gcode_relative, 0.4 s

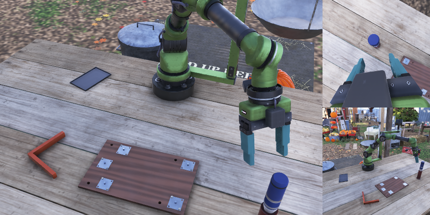R 456 371 990, 28 23 -93, 64 -77 -1, 72. Camera 966 331 1502, -72 -29 -64, -36 93 -1

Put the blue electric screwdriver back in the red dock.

M2
